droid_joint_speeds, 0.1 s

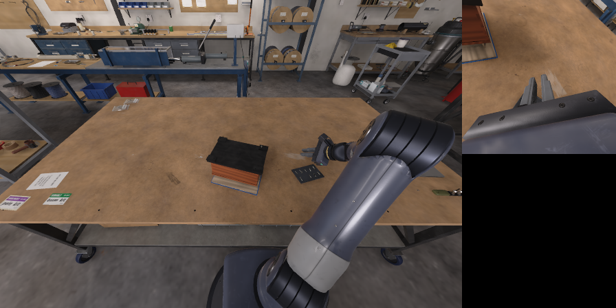R joints 40 41 84 61 57 31, 566 -213 156, 63 43 -64, 77 -43 47, 12. Torso joints 430. Base. Head 0 45. Camera 22 153 698, 70 0 -71, 0 -100 0

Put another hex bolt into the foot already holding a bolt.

[0.15, 0.17, 0.13, 0.16, -0.25, 0.81, 0.89, 0.000, 0.000, 0.000, 0.00, 0.00, 0.00]
